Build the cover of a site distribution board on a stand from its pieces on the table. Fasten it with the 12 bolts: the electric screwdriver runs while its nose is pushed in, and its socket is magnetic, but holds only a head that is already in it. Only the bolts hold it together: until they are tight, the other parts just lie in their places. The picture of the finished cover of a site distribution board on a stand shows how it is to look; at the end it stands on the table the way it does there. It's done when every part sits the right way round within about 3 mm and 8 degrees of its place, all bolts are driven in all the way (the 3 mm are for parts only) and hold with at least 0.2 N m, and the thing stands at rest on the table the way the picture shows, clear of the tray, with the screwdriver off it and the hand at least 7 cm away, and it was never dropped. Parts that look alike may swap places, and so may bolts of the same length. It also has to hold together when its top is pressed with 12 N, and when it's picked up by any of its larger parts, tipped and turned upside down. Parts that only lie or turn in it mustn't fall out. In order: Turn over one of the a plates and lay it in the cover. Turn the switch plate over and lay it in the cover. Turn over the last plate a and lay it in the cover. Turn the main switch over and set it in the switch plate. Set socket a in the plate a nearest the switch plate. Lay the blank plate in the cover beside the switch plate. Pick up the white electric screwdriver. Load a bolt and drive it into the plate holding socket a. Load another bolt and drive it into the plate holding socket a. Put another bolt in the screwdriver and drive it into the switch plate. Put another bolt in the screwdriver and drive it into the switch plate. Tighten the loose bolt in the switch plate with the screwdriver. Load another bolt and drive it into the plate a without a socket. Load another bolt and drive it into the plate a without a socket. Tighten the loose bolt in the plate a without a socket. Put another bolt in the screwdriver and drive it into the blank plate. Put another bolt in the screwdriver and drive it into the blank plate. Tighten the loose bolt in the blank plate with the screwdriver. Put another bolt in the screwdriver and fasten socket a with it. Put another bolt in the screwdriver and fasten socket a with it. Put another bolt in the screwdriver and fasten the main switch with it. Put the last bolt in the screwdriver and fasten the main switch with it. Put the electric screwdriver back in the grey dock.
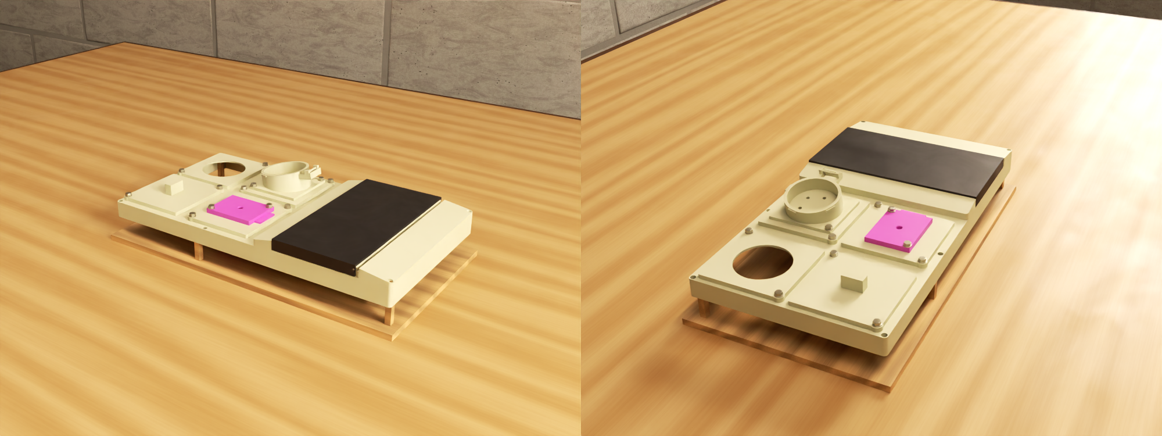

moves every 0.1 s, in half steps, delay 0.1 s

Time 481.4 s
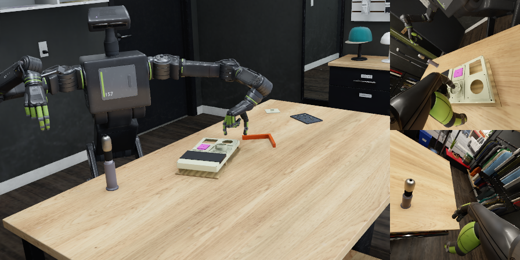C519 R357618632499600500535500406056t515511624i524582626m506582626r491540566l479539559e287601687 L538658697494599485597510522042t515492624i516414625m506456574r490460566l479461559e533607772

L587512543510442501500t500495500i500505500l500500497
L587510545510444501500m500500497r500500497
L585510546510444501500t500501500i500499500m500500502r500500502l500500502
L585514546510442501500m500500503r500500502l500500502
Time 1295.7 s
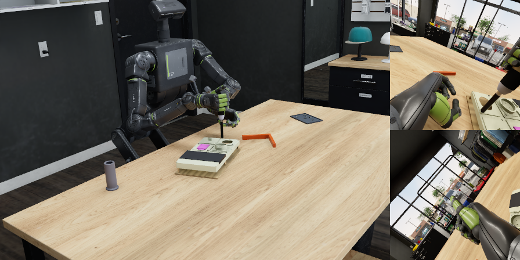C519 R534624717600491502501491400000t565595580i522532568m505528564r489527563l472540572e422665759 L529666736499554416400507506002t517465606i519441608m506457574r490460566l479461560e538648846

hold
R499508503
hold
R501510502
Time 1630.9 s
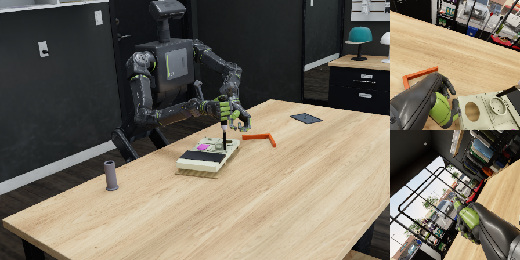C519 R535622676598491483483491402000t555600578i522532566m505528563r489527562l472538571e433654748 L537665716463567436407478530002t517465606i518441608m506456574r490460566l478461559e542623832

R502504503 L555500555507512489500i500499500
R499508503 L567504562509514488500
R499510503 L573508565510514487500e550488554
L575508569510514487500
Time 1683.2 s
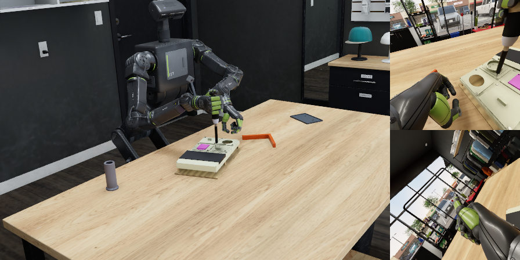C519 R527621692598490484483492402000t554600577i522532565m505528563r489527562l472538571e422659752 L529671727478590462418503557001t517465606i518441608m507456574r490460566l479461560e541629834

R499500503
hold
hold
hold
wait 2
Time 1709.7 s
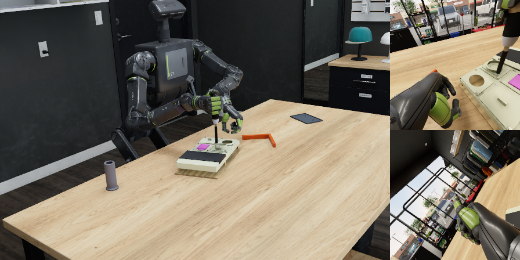C519 R527621692598491484483492402000t554600577i522532565m505528563r489527562l472538571e422659752 L529671727478590462418503557001t517465606i518441608m507456574r490460566l479461560e541629834

R499492506
hold
R500496504
R501498502
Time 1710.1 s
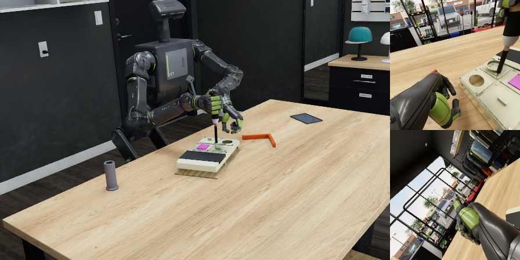C519 R527620692598490484483492402000t554600577i522532565m505528563r489527562l472538571e422659752 L529671727478590462418503557001t517465606i518441608m507456574r490460566l479461560e541629834

hold
R499498503
R498498504
hold
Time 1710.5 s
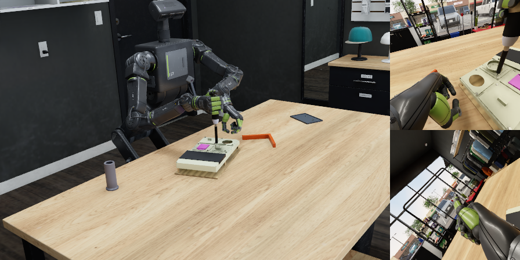C519 R527621691598490484483492402000t554600577i522532565m505528563r489527562l472538571e422659753 L529671727478590462418503557001t517465606i518441608m507456574r490460566l479461560e541629834

R499498503
hold
R499498503499500503500
hold
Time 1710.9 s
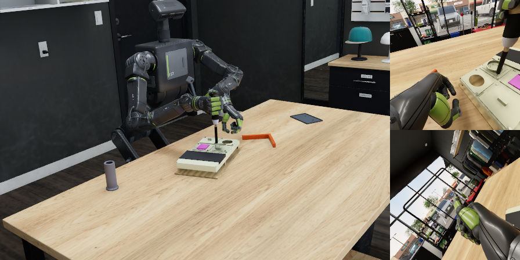C519 R527621691598490484483492402000t554600577i522532565m505528563r489527562l472538571e422660753 L529671727478590462418503557001t517465606i518441608m507456574r490460566l479461560e541629834

hold
hold
hold
hold
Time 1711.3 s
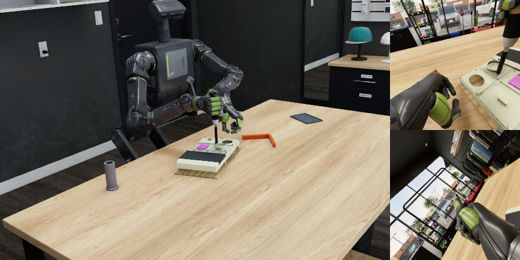C519 R527621691598490484483492402000t554600577i522532565m505528563r489527562l472538571e422660753 L529671727478590462418503557001t517465606i518441608m507456574r490460566l479461560e541629834

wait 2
R500496504
R500498504
hold
R499500503
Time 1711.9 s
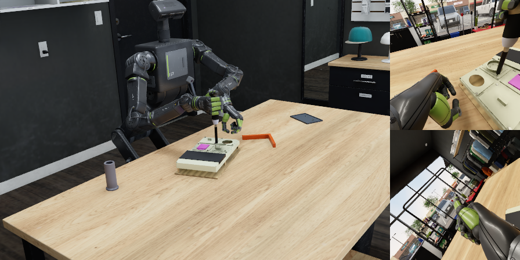C519 R527621692598491484483492402000t554600577i522532565m505528563r489527562l472538571e422660753 L529671727478590462418503557001t517465606i518441608m507456574r490460566l479461560e541629834

R499502503
hold
hold
hold
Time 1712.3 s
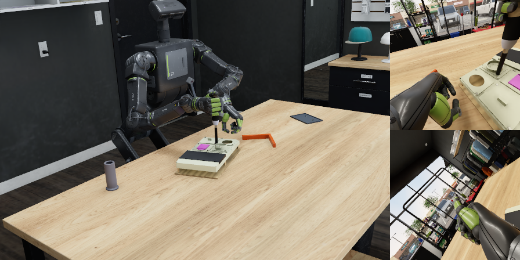C519 R527622692598491484483492402000t554600577i522532565m505528563r489527562l472538571e422660753 L529671727478590462418503557001t517465606i518441608m507456574r490460566l479461560e541629834

hold
hold
hold
hold
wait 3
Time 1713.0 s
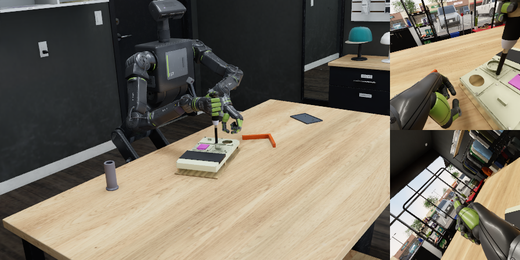C519 R527622692598491484483492402000t554600577i522532565m505528563r489527562l472538571e422660753 L529671727478590462418503557001t517465606i518441608m507456574r490460566l479461560e541629834

hold
hold
hold
hold
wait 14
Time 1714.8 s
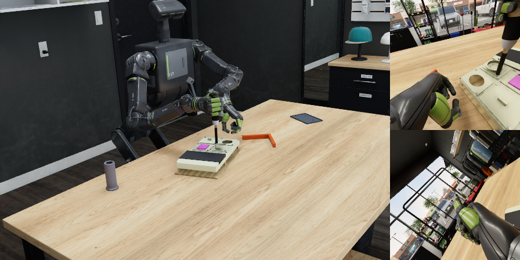C519 R527622692598491484483492402000t554600577i522532565m505528563r489527562l472538571e422660753 L529671727478590462418503557001t517465606i518441608m507456574r490460566l479461560e541629834

hold
hold
hold
hold
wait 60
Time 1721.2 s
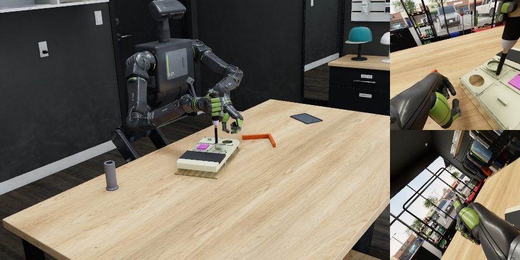C519 R527622692598491484483492402000t554600577i522532565m505528563r489527562l472538571e422660753 L529671727478590462418503557001t517465606i518441608m507456574r490460566l479461560e541629834

hold
hold
hold
hold
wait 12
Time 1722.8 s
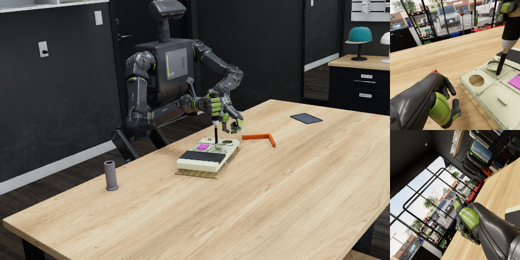C519 R527622692598491484483492402000t554600577i522532565m505528563r489527562l472538571e422660753 L529671727478590462418503557001t517465606i518441608m507456574r490460566l479461560e541629834

hold
hold
hold
hold
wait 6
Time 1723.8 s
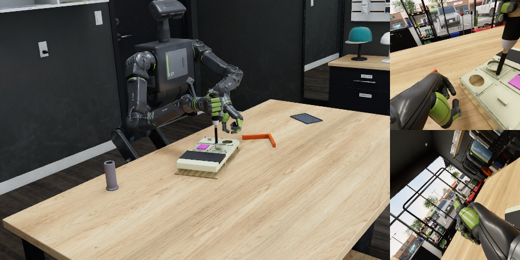C519 R527622692598491484483492402000t554600577i522532565m505528563r489527562l472538571e422660753 L529671727478590462418503557001t517465606i518441608m507456574r490460566l479461560e541629834

hold
hold
hold
hold
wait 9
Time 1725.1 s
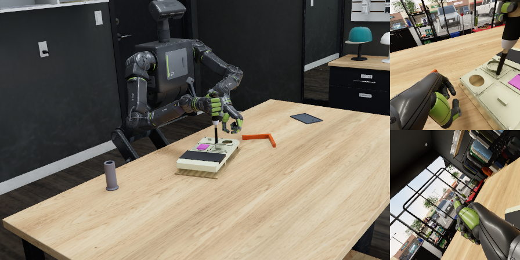C519 R527622692598491484483492402000t554600577i522532565m505528563r489527562l472538571e422660753 L529671727478590462418503557001t517465606i518441608m507456574r490460566l479461560e541629834

hold
hold
hold
hold
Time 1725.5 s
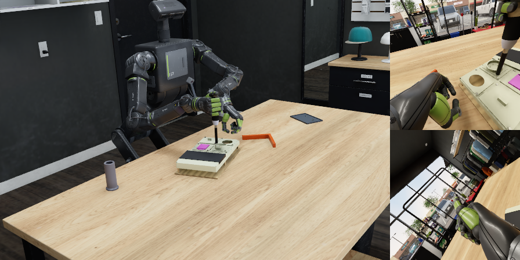C519 R527622692598491484483492402000t554600577i522532565m505528563r489527562l472538571e422660753 L529671727478590462418503557001t517465606i518441608m507456574r490460566l479461560e541629834

hold
hold
hold
hold
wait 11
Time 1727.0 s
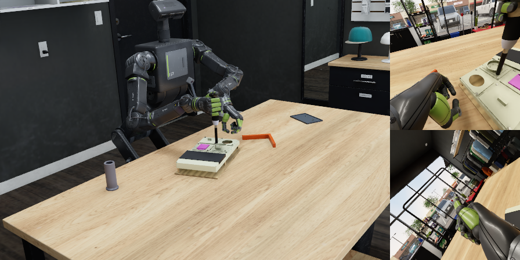C519 R527622692598491484483492402000t554600577i522532565m505528563r489527562l472538571e422660753 L529671727478590462418503557001t517465606i518441608m507456574r490460566l479461560e541629834

hold
hold
hold
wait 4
R499500503 L507498507
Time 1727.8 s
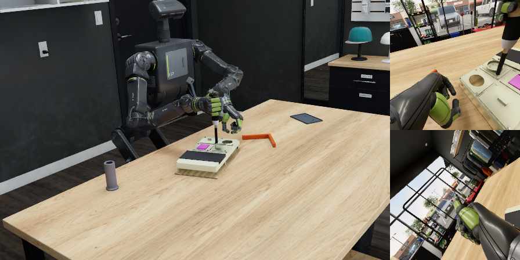C519 R527622692598491484483492402000t554600577i522532565m505528563r489527562l472538571e422660753 L529671727478590462418503557001t517465606i518441608m507456574r490460566l479461560e541629834

R499502503 L517496516502498499500i500499500e513490506
R500504504 L531498528503494498500e527480514
R500508504 L546498540505492497500
R501510502e498500504 L559500553505490497500
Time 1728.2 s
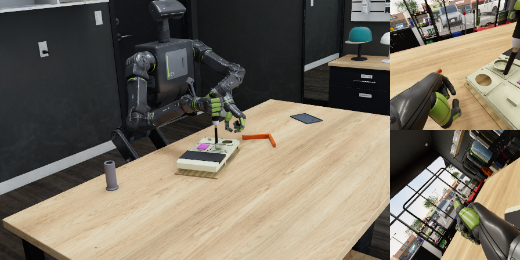C519 R527623692598491484483491402000t554600577i522532565m505528563r489527562l472538571e422660753 L534672731480591463416504554002t517465606i518440608m507456574r490460566l479461560e544627836

R500510500 L567496560507488496500
L570500565508486498500e540492546
L570504565508486498500
L574502563509486495500
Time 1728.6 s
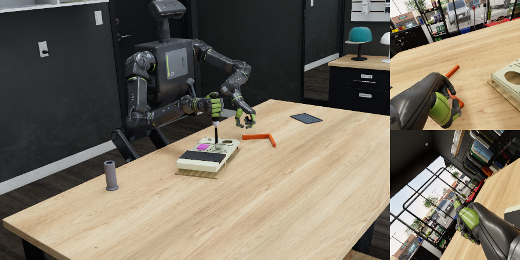C519 R527623692598491484483491402000t554600577i522532565m505528563r489527562l472538571e422660753 L550672746486593466411503545002t517465606i518440608m507456574r490460566l479461560e555625848

L576500559509488495500
L577502561507488496500e530490545
R500508500 L574504563507486496500
L572504564507486496500
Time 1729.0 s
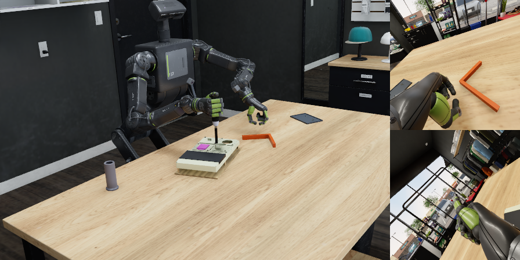C519 R527623692598491484483491402000t554600577i522532565m505528563r489527562l472538571e422660753 L567673759493595470407504536002t517465606i518440608m507456574r490460566l479461560e561624859

L570504565509486495500e521490546
L571500562509486495500
L573496561507486496500
R498508501 L572498564507486496500
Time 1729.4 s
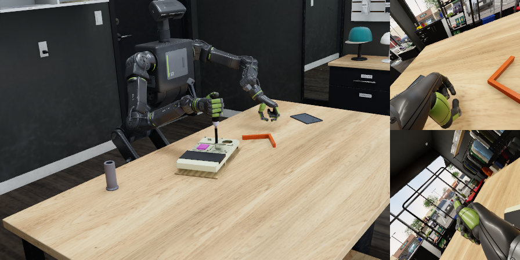C519 R528623692598491484483491402000t554600577i522532565m505528563r489527562l472538571e422660753 L581674771498597475404505527002t517465606i518440608m507456574r490460566l479461560e565623866

R499508503 L570502568509488495500e515488543
L571502566509488495500
R498508501 L575502564507486496500
L575504564507486496500
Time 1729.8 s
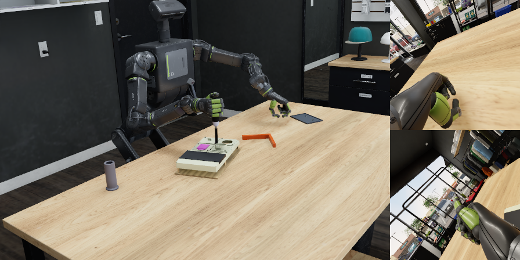C519 R528624692598492484483491402000t554600577i522532565m505528563r489527562l472538571e422660753 L600674788504598481402507517002t517465606i518440608m507456574r490460566l479461560e568620878

L574504567509486495500e507488531
R497508499 L571502562509486495500
L571500558507486496500
R497510499 L571502558507486496500
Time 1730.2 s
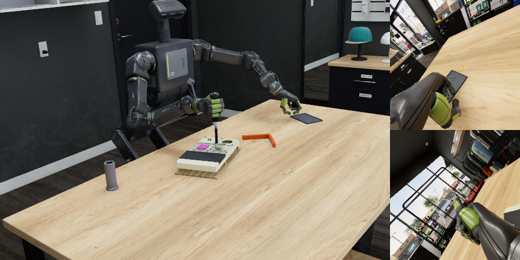C519 R528624692598492484483491402000t554600577i522532565m505528563r489527562l472538571e422660754 L616676802509599488401510507002t517465606i518440608m507456574r490460566l479461560e569619884

L570502560507486496500
L564502555507488496500
L555502548507490496500e501492506
R497510499 L540500534505492497500
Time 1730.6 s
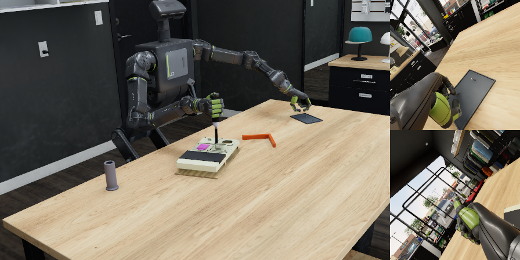C519 R528624692598492484483491402000t554600577i522532565m505528563r489527562l472538571e422661754 L630677814512599494401512498002t517465606i518440608m507456574r490460566l479461560e569618887

L525496522502496496500
L509496511501498497500
L500498504
hold
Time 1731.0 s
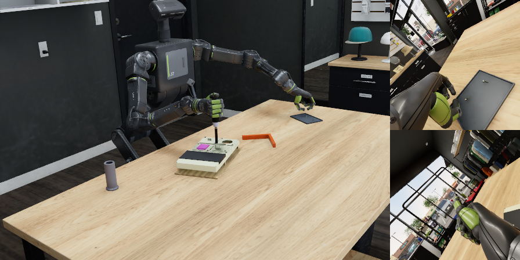C519 R528624692598492484483491402000t554600577i522532565m505528563r489527562l472538571e422661754 L634677817514599495401513496002t517465606i518440608m507456574r490460566l479461560e570618887

hold
R497510499
hold
hold
